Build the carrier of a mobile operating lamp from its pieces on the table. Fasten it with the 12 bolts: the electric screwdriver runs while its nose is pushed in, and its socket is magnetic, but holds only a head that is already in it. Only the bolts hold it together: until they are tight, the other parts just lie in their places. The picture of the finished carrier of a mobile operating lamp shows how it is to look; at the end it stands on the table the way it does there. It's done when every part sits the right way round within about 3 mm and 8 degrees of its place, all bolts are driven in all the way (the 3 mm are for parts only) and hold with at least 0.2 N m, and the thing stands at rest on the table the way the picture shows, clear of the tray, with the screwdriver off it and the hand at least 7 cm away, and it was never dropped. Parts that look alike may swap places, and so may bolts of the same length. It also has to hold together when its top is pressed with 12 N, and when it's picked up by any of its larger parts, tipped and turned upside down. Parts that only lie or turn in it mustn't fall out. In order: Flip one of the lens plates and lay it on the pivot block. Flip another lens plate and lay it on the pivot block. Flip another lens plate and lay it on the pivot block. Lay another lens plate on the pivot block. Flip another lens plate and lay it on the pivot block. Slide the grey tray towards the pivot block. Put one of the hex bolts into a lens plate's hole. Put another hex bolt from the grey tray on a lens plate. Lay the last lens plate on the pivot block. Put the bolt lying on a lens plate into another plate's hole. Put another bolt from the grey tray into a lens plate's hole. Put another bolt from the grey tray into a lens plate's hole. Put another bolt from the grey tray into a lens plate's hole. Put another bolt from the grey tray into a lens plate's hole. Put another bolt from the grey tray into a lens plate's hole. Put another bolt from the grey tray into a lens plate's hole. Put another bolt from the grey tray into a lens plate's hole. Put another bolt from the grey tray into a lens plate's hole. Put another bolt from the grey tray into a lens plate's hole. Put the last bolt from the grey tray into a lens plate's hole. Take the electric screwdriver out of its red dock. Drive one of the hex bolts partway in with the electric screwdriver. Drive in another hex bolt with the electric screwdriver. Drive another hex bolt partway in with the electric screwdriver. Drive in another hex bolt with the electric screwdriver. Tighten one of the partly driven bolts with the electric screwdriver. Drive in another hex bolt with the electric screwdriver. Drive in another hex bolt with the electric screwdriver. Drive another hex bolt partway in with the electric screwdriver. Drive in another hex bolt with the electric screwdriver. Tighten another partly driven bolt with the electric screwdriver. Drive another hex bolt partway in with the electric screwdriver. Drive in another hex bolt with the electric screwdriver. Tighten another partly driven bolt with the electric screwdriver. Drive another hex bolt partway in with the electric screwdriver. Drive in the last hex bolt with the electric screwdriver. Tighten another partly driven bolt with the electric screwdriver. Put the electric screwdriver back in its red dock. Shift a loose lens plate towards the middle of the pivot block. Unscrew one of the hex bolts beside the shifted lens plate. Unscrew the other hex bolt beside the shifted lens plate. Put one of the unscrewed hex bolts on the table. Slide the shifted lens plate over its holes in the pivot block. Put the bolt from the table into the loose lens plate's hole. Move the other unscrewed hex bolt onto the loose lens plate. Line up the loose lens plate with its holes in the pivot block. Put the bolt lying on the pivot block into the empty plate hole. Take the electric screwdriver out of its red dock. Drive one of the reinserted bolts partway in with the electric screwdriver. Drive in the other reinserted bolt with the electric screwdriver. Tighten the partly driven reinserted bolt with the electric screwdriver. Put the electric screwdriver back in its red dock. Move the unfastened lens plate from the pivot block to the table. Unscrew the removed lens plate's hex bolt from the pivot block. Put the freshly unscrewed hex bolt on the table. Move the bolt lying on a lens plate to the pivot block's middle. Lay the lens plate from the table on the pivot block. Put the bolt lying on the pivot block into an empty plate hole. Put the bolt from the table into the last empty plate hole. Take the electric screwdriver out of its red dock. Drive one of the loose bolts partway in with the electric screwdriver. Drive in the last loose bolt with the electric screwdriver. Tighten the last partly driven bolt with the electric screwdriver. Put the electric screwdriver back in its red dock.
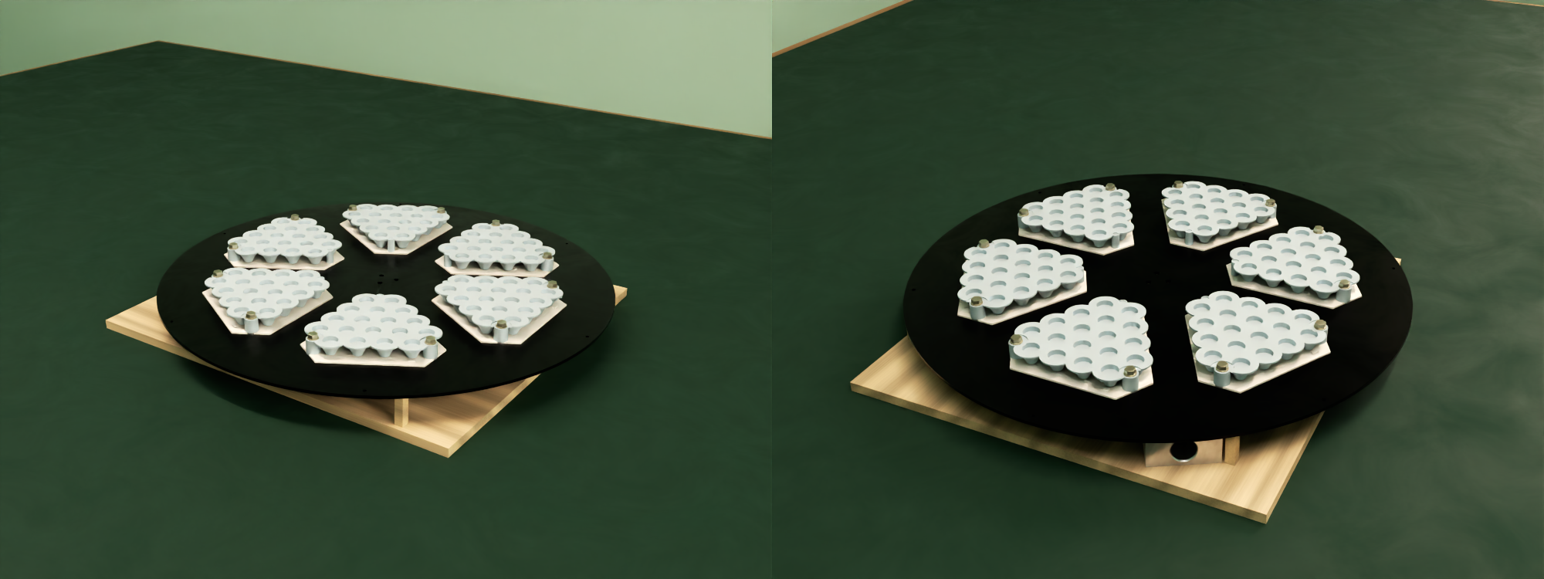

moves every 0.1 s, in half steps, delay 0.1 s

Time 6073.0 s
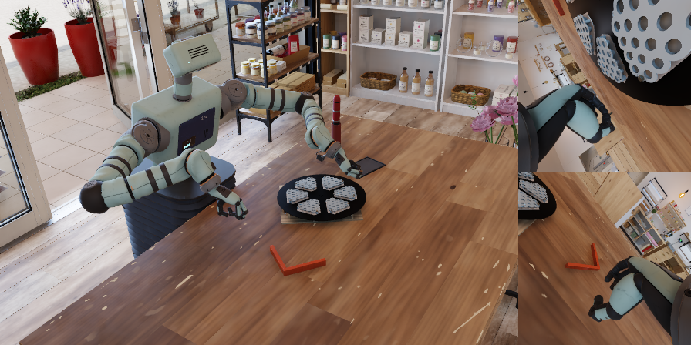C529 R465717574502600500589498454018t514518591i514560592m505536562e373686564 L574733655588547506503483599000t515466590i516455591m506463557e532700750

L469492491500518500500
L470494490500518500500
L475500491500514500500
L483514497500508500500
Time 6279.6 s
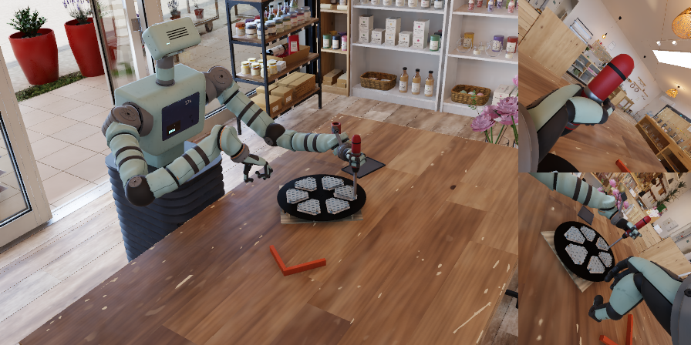C529 R484713618502600501598498521018t514518591i514560592m505536562e400692578 L561709624452497412412502548000t530445586i517470560m505471559e501719717

hold
hold
hold
hold
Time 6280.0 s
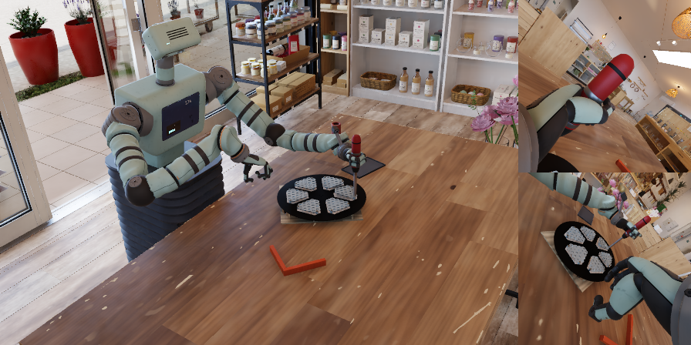C529 R484713618502600501598498521018t514518591i514560592m505536562e400692578 L561709624452497412412502548000t530445586i517470560m505471559e501719717

hold
Lm499491488
hold
Lt499497498
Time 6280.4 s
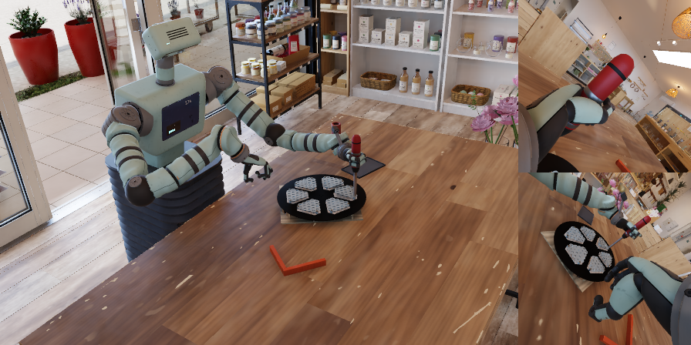C529 R484713618502600501598498521018t514518591i514560592m505536562e400692578 L561709624452497412412502548000t530445586i517470560m504471559e501719717

hold
hold
Lm500491488
hold
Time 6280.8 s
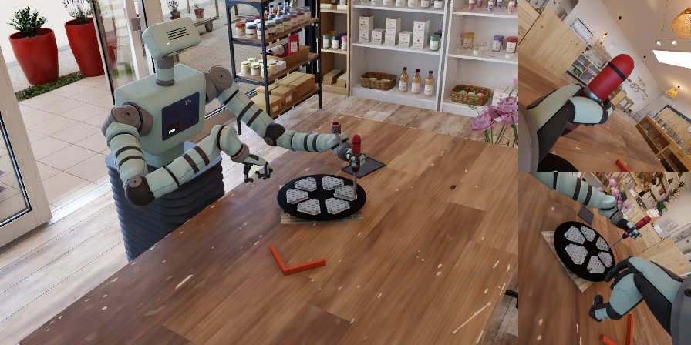C529 R484713618502600501598498521018t514518591i514560592m505536562e400692578 L561709624452497412412502548000t530445585i517470560m504471559e501719717

Lm501491488
hold
hold
hold
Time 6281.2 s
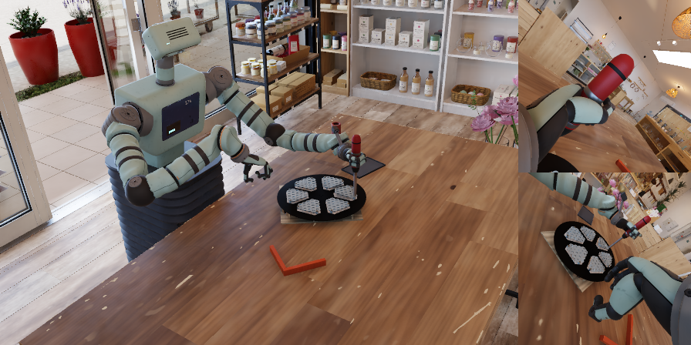C529 R484713618502600501598498521018t514518591i514560592m505536562e400692579 L561709624452497412412502548000t530445585i517470560m505471559e501719717

hold
Lt498497498
hold
Li501492486
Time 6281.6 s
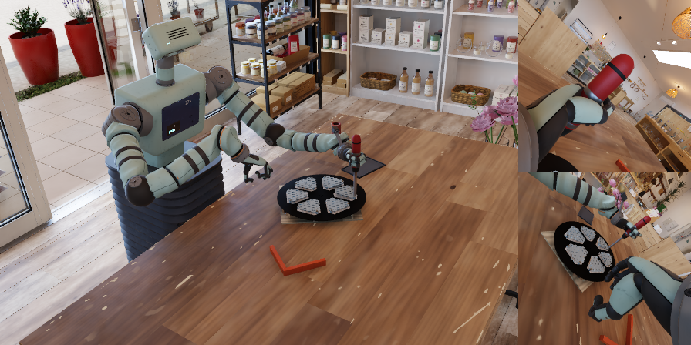C529 R484713618502600501598498521018t514518591i514560592m505536562e400692578 L561709624452497412412502548000t530445585i517470560m505471559e501719717

hold
hold
hold
hold
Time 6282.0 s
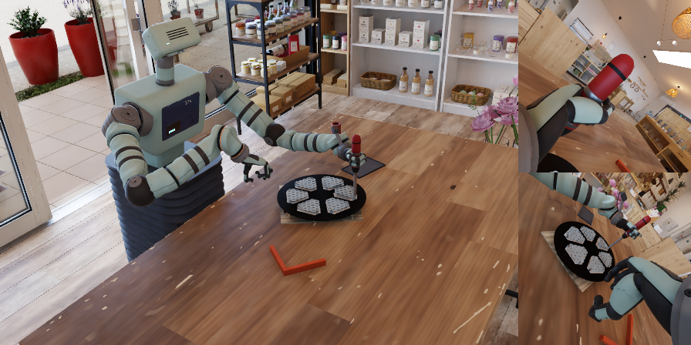C529 R484713618502600501598498521018t514518591i514560592m505536562e400692578 L561709624452497412412502548000t530445585i516470560m505471559e501719717

hold
hold
hold
hold
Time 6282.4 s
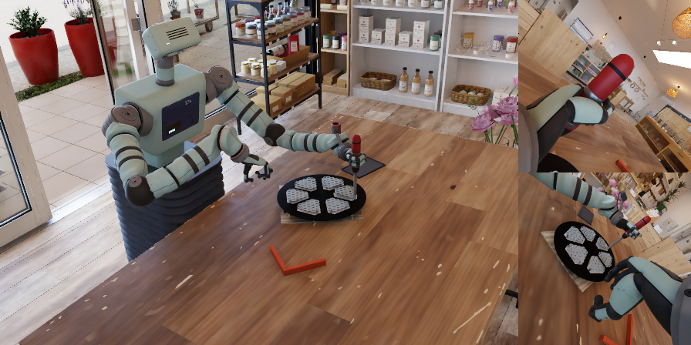C529 R484713618502600501598498521018t514518591i514560592m505536562e400692578 L561709624452497412412502548000t530445585i516470560m505471559e501719717

hold
hold
hold
hold
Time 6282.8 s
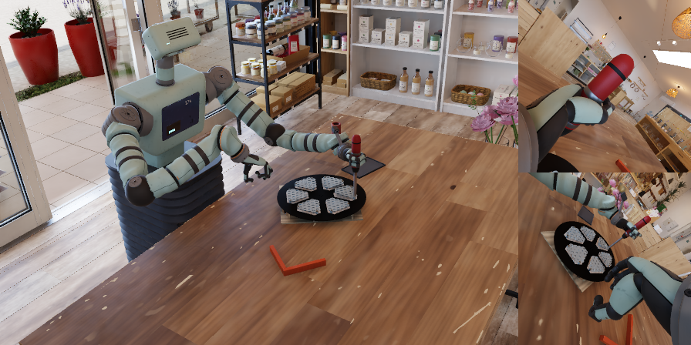C529 R484713618502600501598498521018t514518591i514560592m505536562e400692578 L561709624452497412412502548000t530445585i516470560m505471559e501719717

hold
hold
hold
Li502492486
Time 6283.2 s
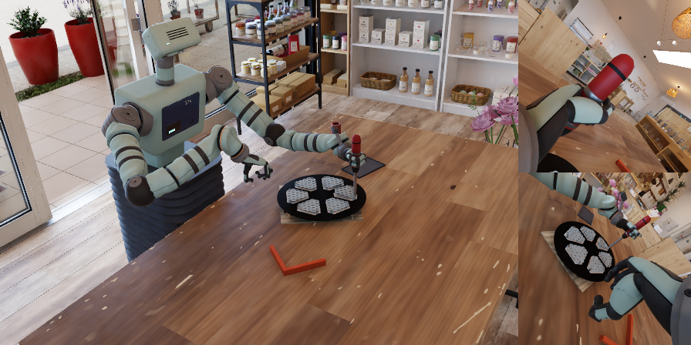C529 R484713618502600501598498521018t514518591i514560592m505536562e400692578 L561709624452497412412502548000t530445585i516470560m505471559e501719717

hold
hold
Lm500491488
hold
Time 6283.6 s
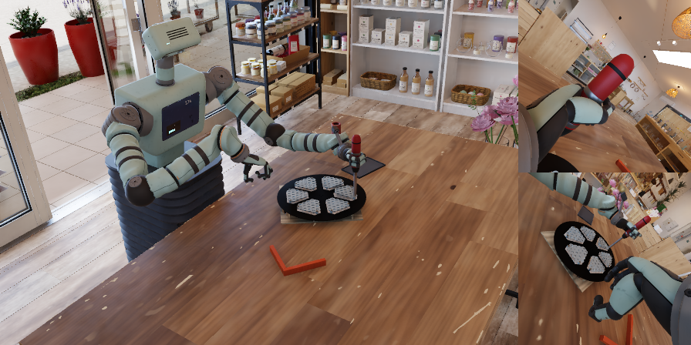C529 R484713618502600501598498521018t514518591i514560592m505536562e400692578 L561709624452497412412502548000t530445585i517470560m505471559e501719717

hold
hold
hold
hold
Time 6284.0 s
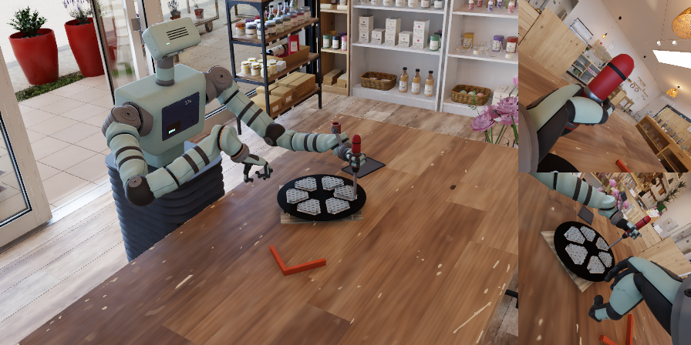C529 R484713618502600501598498521018t514518591i514560592m505536562e400692578 L561709624452497412412502548000t530445585i517470560m505471559e501719717

hold
hold
hold
hold
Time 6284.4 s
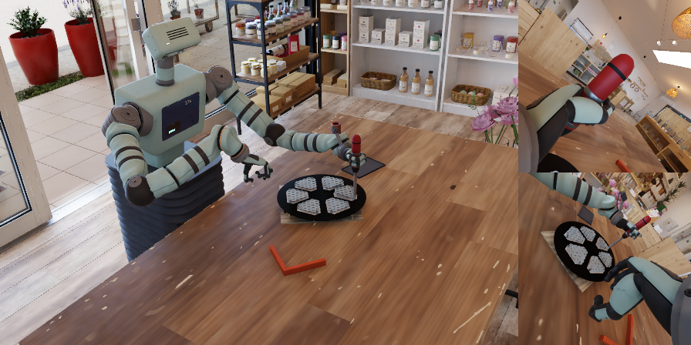C529 R484713618502600501598498521018t514518591i514560592m505536562e400692578 L561709624452497412412502548000t530445585i517470560m505471559e501719717

hold
hold
hold
hold
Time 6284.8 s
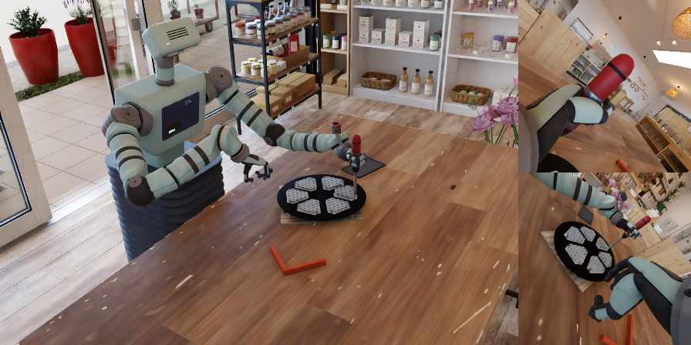C529 R484713618502600501598498521018t514518591i514560592m505536562e400692578 L561709624452497412412502548000t530445585i517470560m505471559e501719717

hold
hold
Lm499491488
hold
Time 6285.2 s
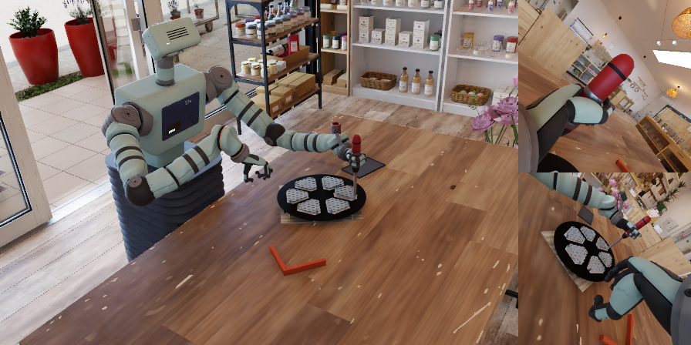C529 R484713618502600501598498521018t514518591i514560592m505536562e400692578 L561709624452497412412502548000t530445585i517470560m504471559e501719717

hold
hold
L497496503
L496496504t498496498m500491488
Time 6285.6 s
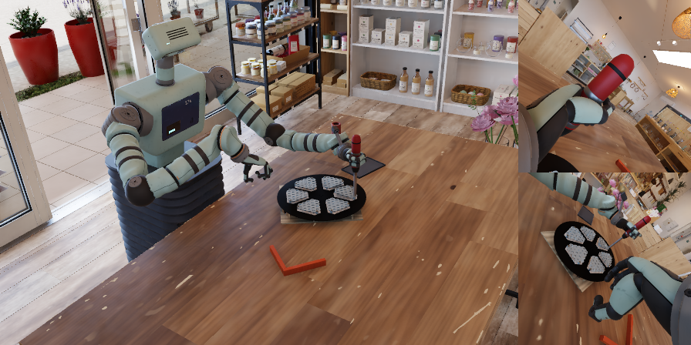C529 R484713618502600501598498521018t514518591i514560592m505536562e400692578 L561709624452497412412502548000t530445585i517470560m504471559e501719717

hold
L496496501m501491488
L496496501
L494494503
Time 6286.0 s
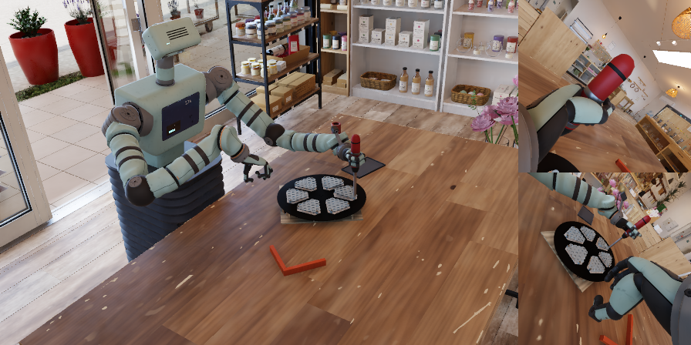C529 R484713618502600501598498521018t514518591i514560592m505536562e400692578 L561709624452497412412502548000t530445585i517470560m505471559e500719718

Lt499496498
L496496501
L494496500
hold
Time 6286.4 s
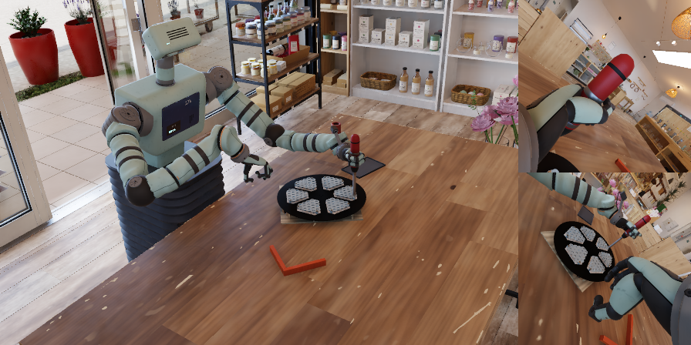C529 R484713618502600501598498521018t514518591i514560592m505536562e400692578 L560708625452497412412502548000t530445586i517470560m505471559e500720718

hold
hold
hold
hold
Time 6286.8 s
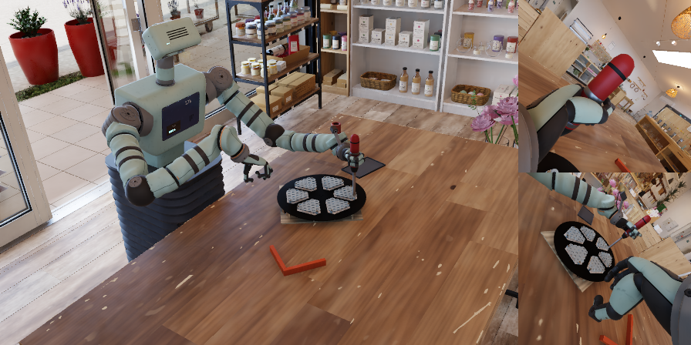C529 R484713618502600501598498521018t514518591i514560592m505536562e400692578 L560708624452497412412502548000t530445586i517470560m505471559e500720718

hold
hold
hold
hold
hold
hold
hold
hold
hold
hold
hold
hold
Lt498497498
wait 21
Lm500491488
hold
hold
hold
hold
hold
hold
hold
hold
hold
hold
hold
hold
hold
hold
hold
hold
hold
hold
hold
hold
L499496501
L499494501
L499492501
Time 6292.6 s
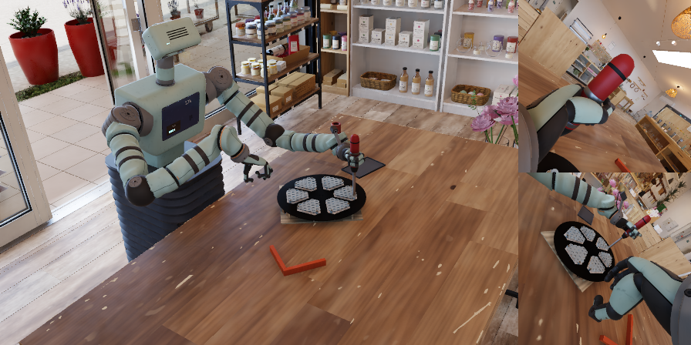C529 R484713618502600501598498521018t514518591i514560592m505536562e400692578 L560708624452497412412502548000t530445585i517470560m505471559e500720718

L499490501
L500488503
L501490501
L504492501
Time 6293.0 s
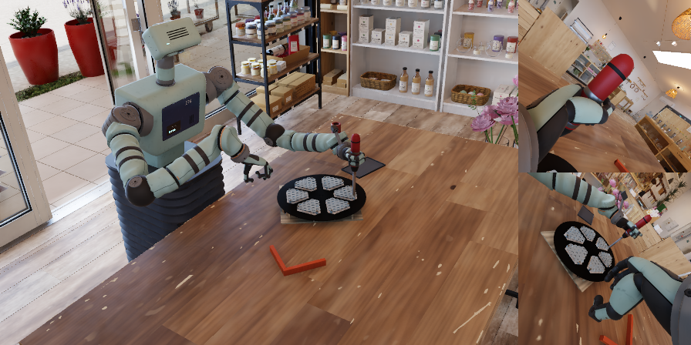C529 R484713618502600501598498521018t514518591i514560592m505536562e400692578 L561707624452496412412502548000t530445585i517470560m505471559e501719718

L507496501
L507496501
L507496501
L504496501
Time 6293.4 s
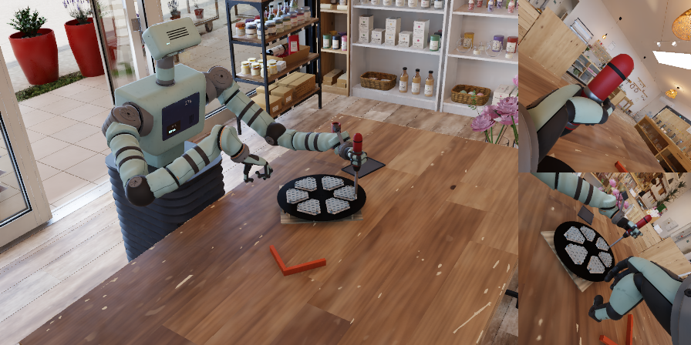C529 R484713618502600501598498521018t514518591i514560592m505536562e400692578 L563707624452496412412502548000t530445585i517470560m505471559e502717717

L501498501
L499498501
L497500503i501493485
L497502503
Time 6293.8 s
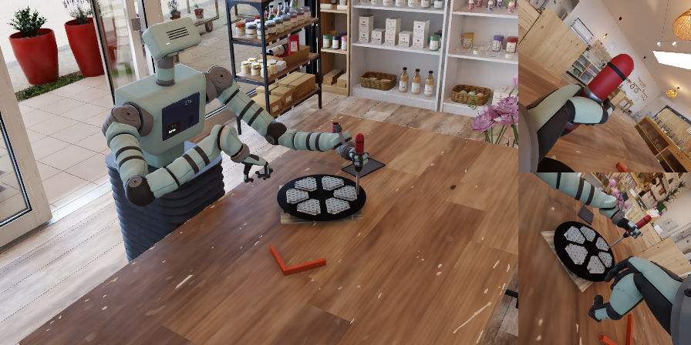C529 R484713618502600501598498521018t514518591i514560592m505536562e400692578 L563708624452496412412502548000t530445585i517470560m505471559e502717716

L499500501
L499498501
hold
hold
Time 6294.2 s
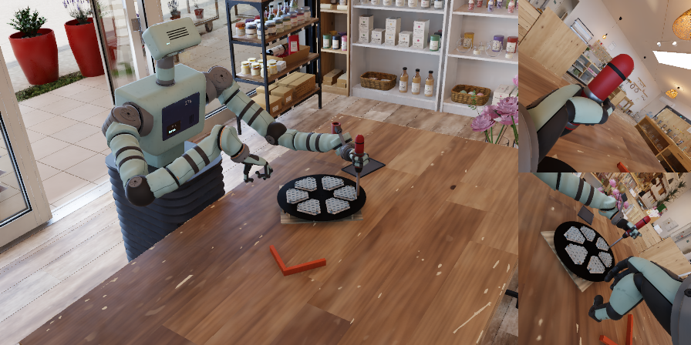C529 R484713618502600501598498521018t514518591i514560592m505536562e400692578 L564709624452496412412502548000t530445585i516470559m505471559e502717716

hold
Li502492486
hold
hold
hold
hold
hold
hold
hold
Lt499496498
hold
hold
hold
hold
hold
hold
hold
hold
hold
hold
Li501492487
hold
hold
hold
hold
hold
Lt498497498
Li502492487
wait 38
L496496504
Li502492486
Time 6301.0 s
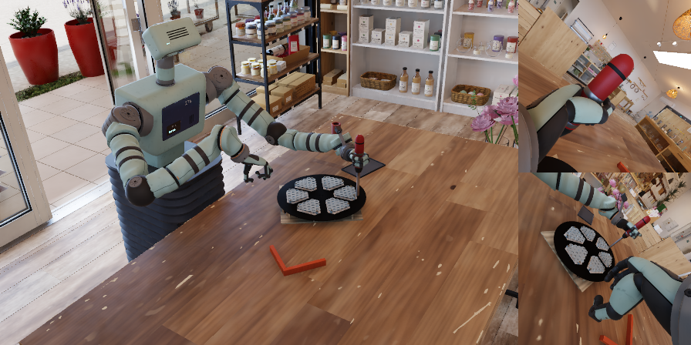C529 R484713618502600501598498521018t514518591i514560592m505536562e400692578 L564709624452496412412502548000t530445585i517470560m505471559e502717716

L494496503
Lm500491489
hold
L496494501
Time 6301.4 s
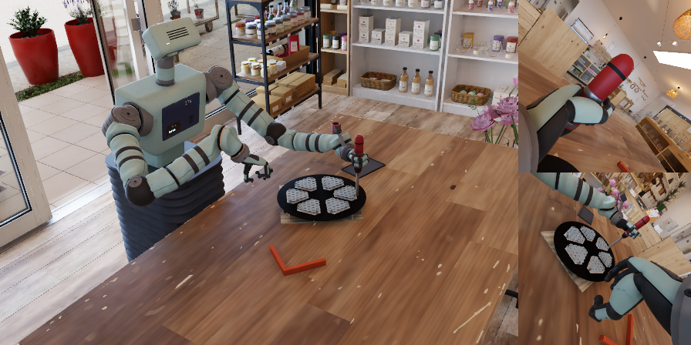C529 R484713618502600501598498521018t514518591i514560592m505536562e400692578 L563709625452496412412502548000t530445585i517470560m505471559e501718717

L493496501
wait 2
L496496501
hold
L493494501
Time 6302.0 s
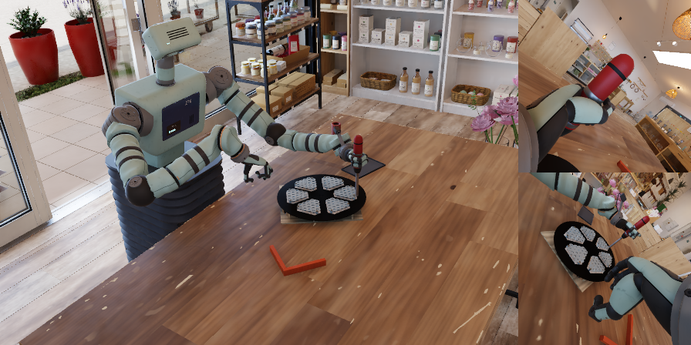C529 R484713618502600501598498521018t514518591i514560592m505536562e400692578 L563710625452497412412502548000t530445585i517470560m504471559e501718717

hold
L496496501
hold
hold
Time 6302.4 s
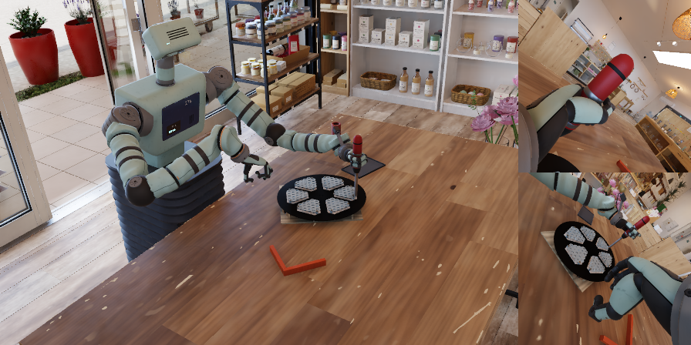C529 R484713618502600501598498521018t514518591i514560592m505536562e400692578 L562710625452496412412502548000t530445585i517470560m504471559e501718717

Lt498497499
Lm500491488
hold
hold
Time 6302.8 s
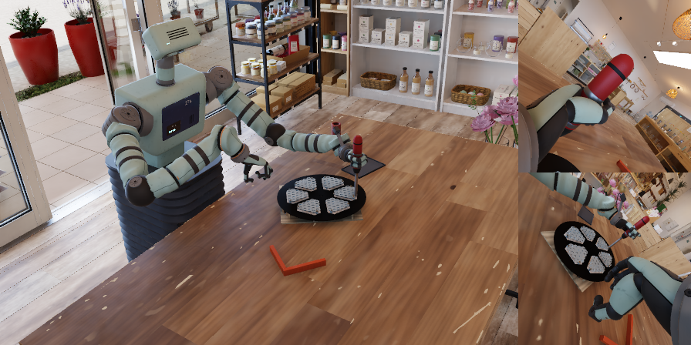C529 R484713618502600501598498521018t514518591i514560592m505536562e400692578 L562710625452496412412502548000t530445586i517470560m504471559e501718717

Lt498497498
hold
Li501492486
hold
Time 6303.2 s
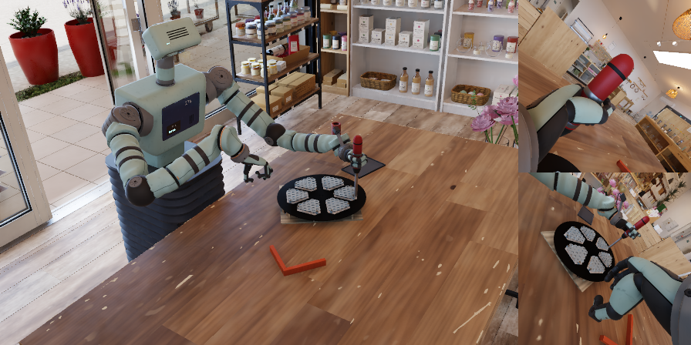C529 R484713618502600501598498521018t514518591i514560592m505536562e400692578 L562710625452496412412502548000t530445586i516470560m504471559e501718717

hold
hold
Lm501491488
hold
hold
hold
Lt499496498
hold
hold
hold
Li502492487m500491488
hold
hold
hold
Lt498497497
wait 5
Lt499497499m499491488
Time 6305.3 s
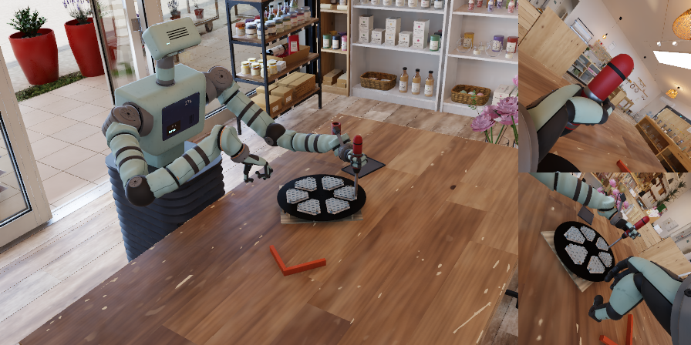C529 R484713618502600501598498521018t514518591i514560592m505536562e400692578 L562710625452496412412502548000t530445585i517470560m504471559e501718717

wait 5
Lt498497499m501491488
hold
Li502492486
hold
hold
hold
hold
Lt498496498
hold
hold
Lt499496497
hold
hold
hold
Li501492486
hold
hold
Lm500491488
Lt498497498
hold
hold
hold
hold
Lt498497499
hold
hold
hold
Lm499492488
hold
L499494501
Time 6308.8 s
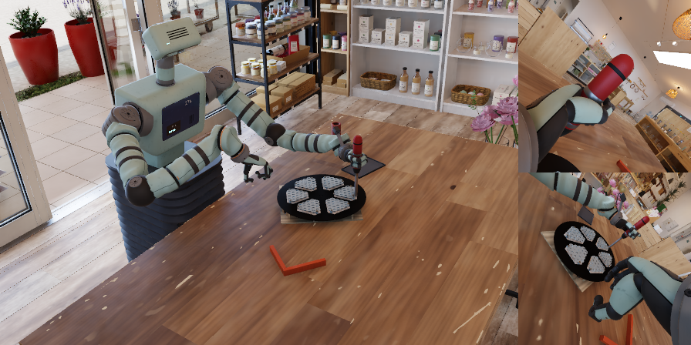C529 R484713618502600501598498521018t514518591i514560592m505536562e400692578 L562710625452496412412502548000t530445586i516470560m504471559e501718717

L500494503
L500492503m500491488
L499490501
L497486503i502492486m501491488
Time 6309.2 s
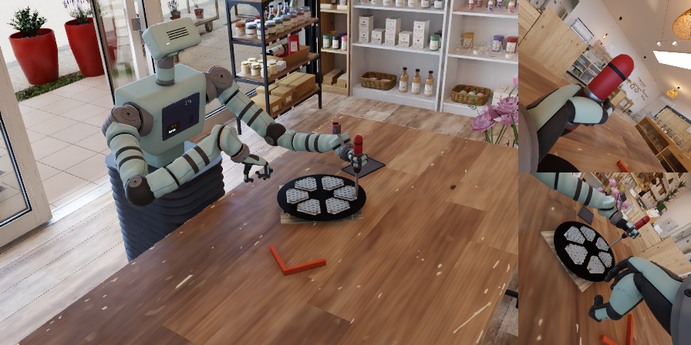C529 R484713618502600501598498521018t514518591i514560592m505536562e400692578 L563709625452496412412502548000t530445586i516470560m504471559e501718717

L497486503
L496488501
L493490501
L490494501t499497498
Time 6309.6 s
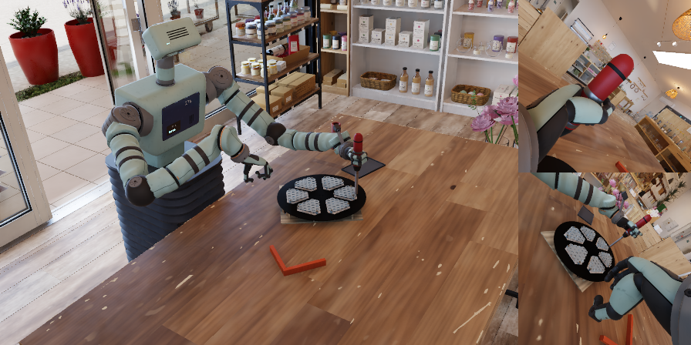C529 R484713618502600501598498521018t514518591i514560592m505536562e400692578 L562707625452496412412502548000t530445586i516470560m505471559e501718717

L490494501
L490494501
L492494500
L492494500
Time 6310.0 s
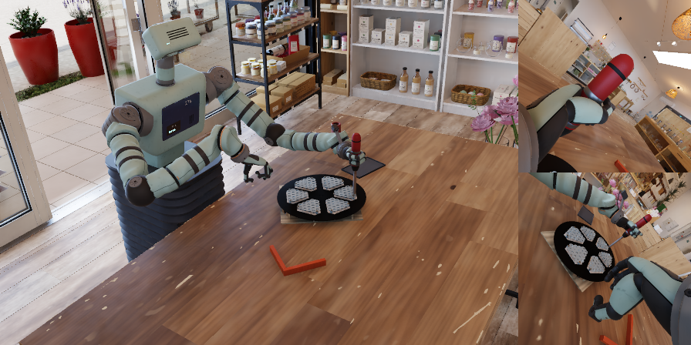C529 R484713618502600501598498521018t514518591i514560592m505536562e400692578 L561707625452496412412502548000t530445585i517470560m505471559e501719718

L492496500
hold
L494496500
hold
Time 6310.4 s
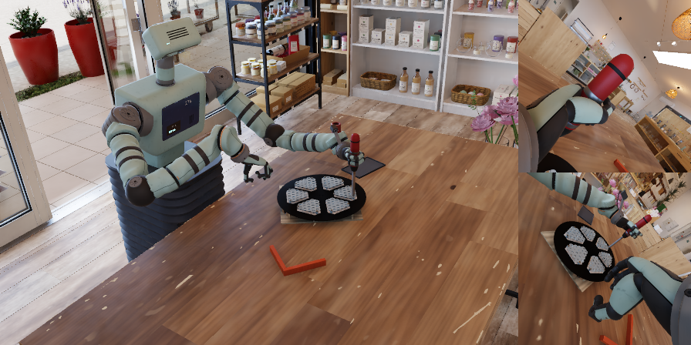C529 R484713618502600501598498521018t514518591i514560592m505536562e400692578 L560708624452496412412502548000t530445585i517470560m505471559e500720718

hold
hold
L497494503
hold
hold
hold
hold
hold
hold
Lt498497498m500491489
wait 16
Lt499498499
Lm500491488
hold
hold
Lt498497499
hold
hold
hold
hold
hold
hold
Lt499496498
hold
hold
hold
Lt498496497
hold
hold
hold
hold
hold
hold
hold
hold
hold
hold
Lt498497499
hold
hold
hold
hold
hold
hold
hold
hold
Lt498497498i502492487
hold
hold
hold
L496498501
L499498501
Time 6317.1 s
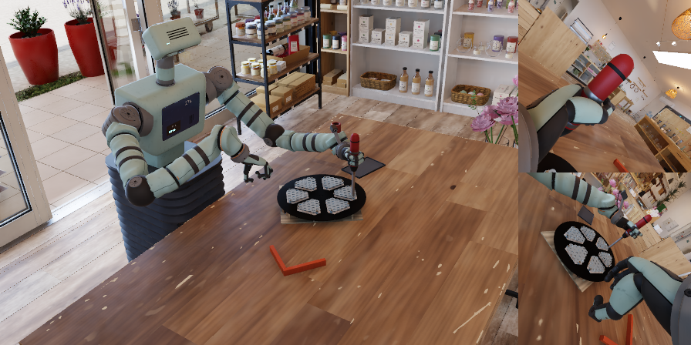C529 R484713618502600501598498521018t514518591i514560592m505536562e400692578 L560708624452496412412502548000t530445586i517470560m505471559e500720718

L499498501t499497498
L499498501
L499496501
L499494501
